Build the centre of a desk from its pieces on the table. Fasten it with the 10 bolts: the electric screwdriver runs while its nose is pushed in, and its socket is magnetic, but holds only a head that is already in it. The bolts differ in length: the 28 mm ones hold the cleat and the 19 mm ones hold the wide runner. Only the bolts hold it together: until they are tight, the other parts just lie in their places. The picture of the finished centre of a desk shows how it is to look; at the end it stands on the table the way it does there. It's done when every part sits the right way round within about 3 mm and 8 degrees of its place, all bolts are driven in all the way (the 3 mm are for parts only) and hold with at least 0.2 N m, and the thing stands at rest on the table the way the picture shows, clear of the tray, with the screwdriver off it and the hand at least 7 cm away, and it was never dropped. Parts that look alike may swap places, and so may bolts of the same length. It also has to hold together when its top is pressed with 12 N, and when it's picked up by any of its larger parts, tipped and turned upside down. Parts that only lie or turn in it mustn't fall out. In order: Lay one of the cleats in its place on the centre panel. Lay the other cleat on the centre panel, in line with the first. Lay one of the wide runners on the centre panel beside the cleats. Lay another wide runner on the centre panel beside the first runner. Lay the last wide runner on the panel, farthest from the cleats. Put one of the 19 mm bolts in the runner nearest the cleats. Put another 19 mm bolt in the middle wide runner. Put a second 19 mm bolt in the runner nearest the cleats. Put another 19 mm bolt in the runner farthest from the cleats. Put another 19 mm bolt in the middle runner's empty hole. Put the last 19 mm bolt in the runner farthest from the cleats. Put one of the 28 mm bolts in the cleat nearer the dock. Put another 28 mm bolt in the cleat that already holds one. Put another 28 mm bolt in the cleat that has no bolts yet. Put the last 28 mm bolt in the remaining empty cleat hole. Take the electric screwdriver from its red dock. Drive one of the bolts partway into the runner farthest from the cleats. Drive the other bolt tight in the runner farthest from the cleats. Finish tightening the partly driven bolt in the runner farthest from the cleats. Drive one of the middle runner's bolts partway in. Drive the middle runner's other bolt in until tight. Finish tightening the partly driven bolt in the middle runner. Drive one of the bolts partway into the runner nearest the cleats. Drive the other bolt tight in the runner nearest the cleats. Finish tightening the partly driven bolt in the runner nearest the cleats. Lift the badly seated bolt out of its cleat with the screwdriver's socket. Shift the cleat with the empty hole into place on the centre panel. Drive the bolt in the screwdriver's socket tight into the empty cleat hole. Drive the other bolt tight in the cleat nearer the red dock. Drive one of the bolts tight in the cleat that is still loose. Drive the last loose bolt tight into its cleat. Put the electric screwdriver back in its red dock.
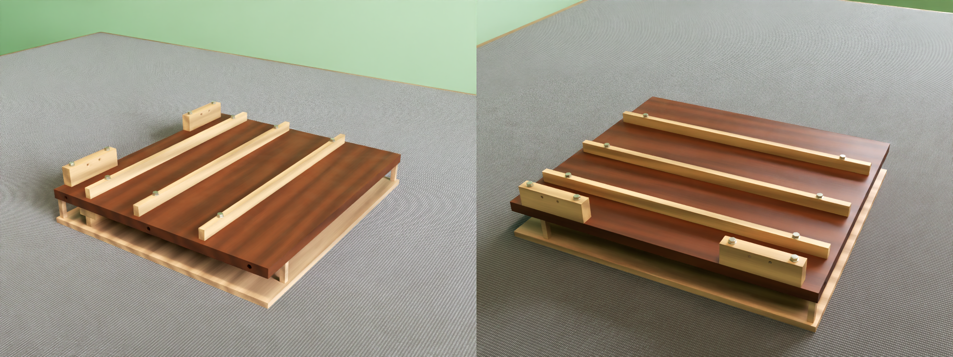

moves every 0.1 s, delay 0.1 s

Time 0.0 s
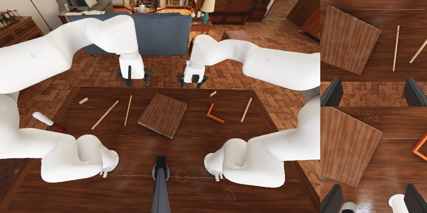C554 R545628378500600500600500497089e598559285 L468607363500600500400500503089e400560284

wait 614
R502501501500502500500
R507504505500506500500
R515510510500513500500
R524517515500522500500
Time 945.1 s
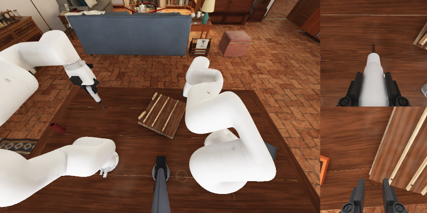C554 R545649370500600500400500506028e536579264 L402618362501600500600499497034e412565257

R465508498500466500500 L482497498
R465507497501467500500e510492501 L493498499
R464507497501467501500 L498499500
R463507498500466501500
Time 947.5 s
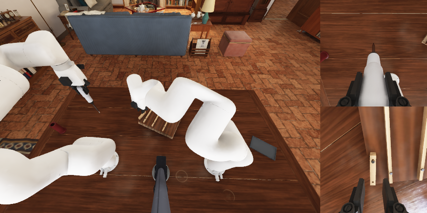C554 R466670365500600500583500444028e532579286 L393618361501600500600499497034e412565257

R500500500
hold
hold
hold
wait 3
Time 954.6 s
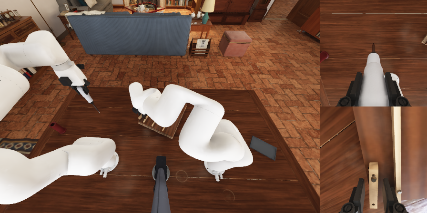C554 R466684365500600501583500444027e527583286 L393618361501600500600499497034e412565257

hold
hold
hold
hold
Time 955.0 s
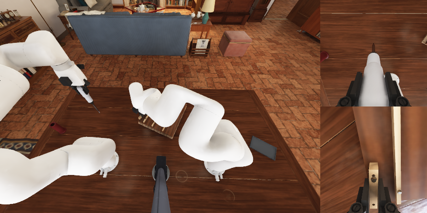C554 R466684365500600501582500443011e527583286 L393618361501600500600499497034e412565257

hold
hold
hold
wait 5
R500499500
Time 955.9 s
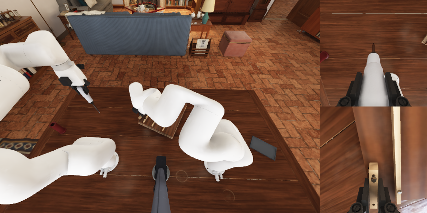C554 R466684365500600501582500443011e527583286 L393618361501600500600499497034e412565257

R500498501500499500500
R499497501500497500500
R499496501500494500500
R498496501500491500500
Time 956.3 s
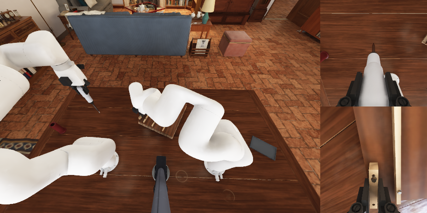C554 R466684365500600500583500444011e527584286 L393618361501600500600499497034e412565257

R497495502501489501500
R497495502501490501500
R497496501500492501500
hold
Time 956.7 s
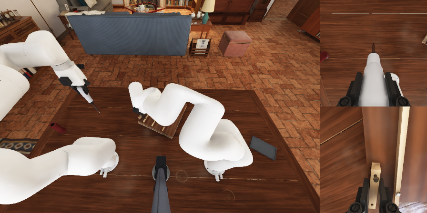C554 R466683365500600500588500452014e527583287 L393618361501600500600499497034e412565257

hold
hold
hold
R497496500
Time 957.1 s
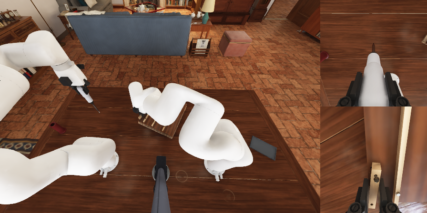C554 R466683365501600500588500453014e527583287 L393618361501600500600499497034e412565257

hold
hold
hold
hold
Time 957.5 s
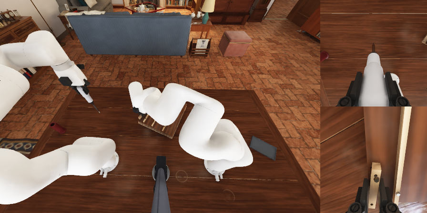C554 R466683365501600500588499453014e527583287 L393618361501600500600499497034e412565257

hold
hold
hold
hold
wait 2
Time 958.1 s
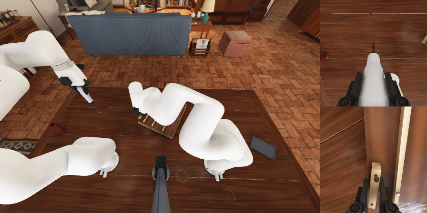C554 R466683365501600500588499453014e527583287 L393618361501600500600499497034e412565257

hold
hold
hold
hold
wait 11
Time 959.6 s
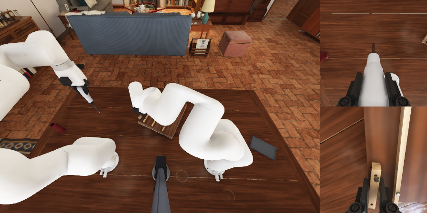C554 R466683365501600500588500453014e527583287 L393618361501600500600499497034e412565257

hold
hold
hold
R501502499
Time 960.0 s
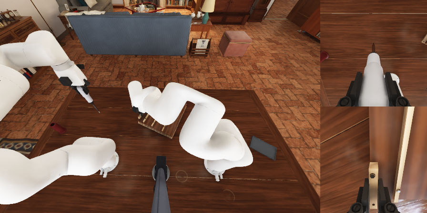C554 R465682365500600500590500456011e528583287 L393618361501600500600499497034e412565257

hold
hold
hold
hold
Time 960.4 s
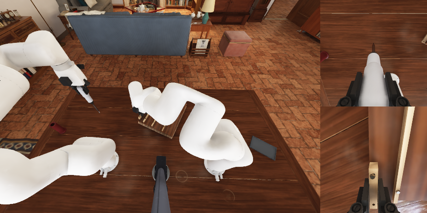C554 R465682365500600500590501456011e528583287 L393618361501600500600499497034e412565257

hold
hold
hold
hold
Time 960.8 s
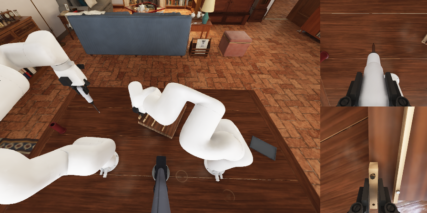C554 R465682365500600500590500456011e528583287 L393618361501600500600499497034e412565257

hold
hold
hold
hold
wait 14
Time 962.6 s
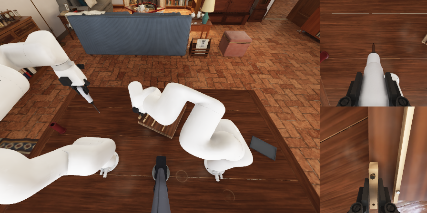C554 R465682365500600500590500456011e528583287 L393618361501600500600499497034e412565257

hold
hold
hold
hold
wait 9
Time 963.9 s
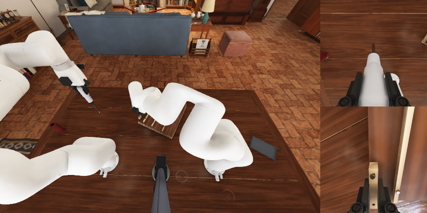C554 R465682365500600500590500456011e528583287 L393618361501600500600499497034e412565257

hold
hold
hold
hold
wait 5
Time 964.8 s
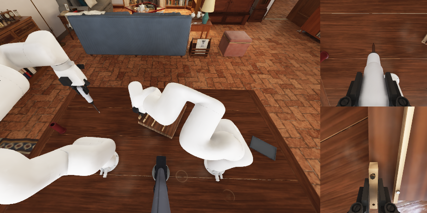C554 R465682365500600500590500456011e528583287 L393618361501600500600499497034e412565257

hold
hold
hold
hold
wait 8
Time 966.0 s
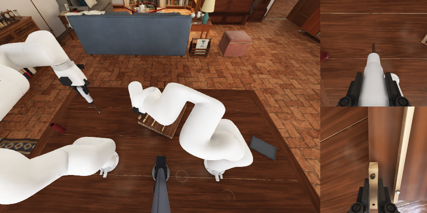C554 R465682365500600500590500456011e528583287 L393618361501600500600499497034e412565257

hold
hold
hold
hold
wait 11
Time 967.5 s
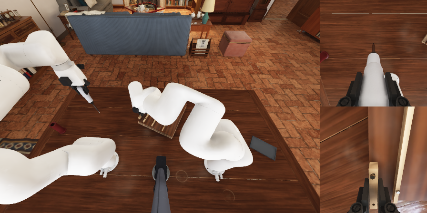C554 R465682365500600500590500456011e528583287 L393618361501600500600499497034e412565257

hold
hold
hold
hold
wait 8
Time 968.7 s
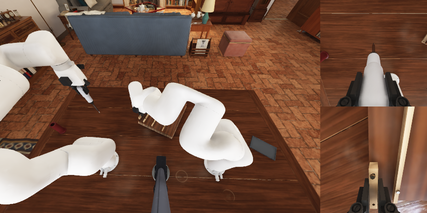C554 R465682365500600500590500456011e528583287 L393618361501600500600499497034e412565257

hold
hold
hold
hold
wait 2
